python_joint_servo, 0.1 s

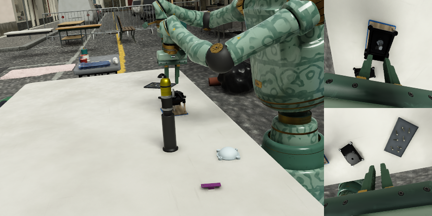R joints 59 68 -35 107 135 -141 -95, 452 -409 195, 0 0 -100, 1 -100 0, 14. L joints 73 -1 -65 84 102 -125 28, 480 -82 127, 3 -16 -99, 100 2 3, 27. Torso joints 265. Base. Camera 678 1183 428, -11 -95 -31, -99 14 -8
right.servo_j([1.036, 1.184, -0.606, 1.874, 2.357, -2.453, -1.666])
right.gripper.move(0.014)
left.servo_j([1.276, -0.022, -1.129, 1.463, 1.788, -2.183, 0.487])
left.gripper.move(0.027)
torso.move(0.265)
base.move(0.000, 0.000, 0.000)

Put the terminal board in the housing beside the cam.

left.servo_j([1.284, -0.014, -1.128, 1.471, 1.803, -2.188, 0.494])
